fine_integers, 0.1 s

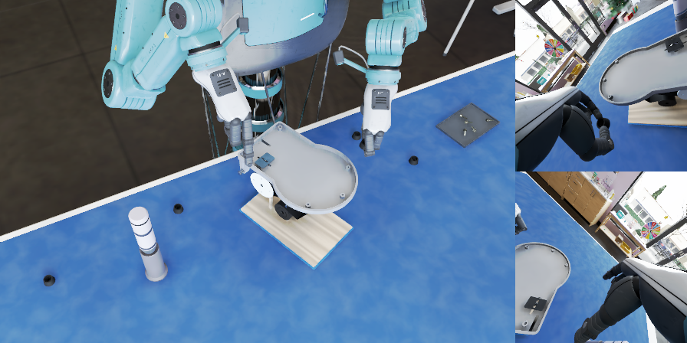R 402 -248 323, 0 0 -100, 100 0 0, 72, tips 15 -12 123, 15 105 124, 6 44 74. L 436 31 197, 0 0 -100, -88 47 0, 8, tips 17 -30 107, 18 -62 108, 6 -45 62. Base. Camera 963 -477 980, -56 28 -78, 44 90 0
40223,-24796,32306,22214,22202,-2,7193,1513,-1230,12299,1521,10540,12370,608,4385,7394,43597,3056,19706,-16114,26963,-6,848,1702,-3008,10677,1778,-6204,10810,625,-4508,6247,0,0,0

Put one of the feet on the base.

40250,-24793,32305,22217,22208,6,7147,1501,-1189,12311,1508,10566,12417,644,4331,7469,45336,-459,22506,-14438,27897,-6,0,1666,-3297,10473,1883,-5616,10545,628,-4442,6301,-2,0,0
